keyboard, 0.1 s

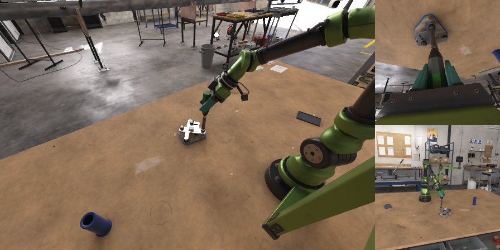R 67 351 470, -56 83 6, -10 0 -99, 38. Camera 550, 0 70 71, 100 0 0

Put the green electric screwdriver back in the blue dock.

> a5 r10 s6 x6
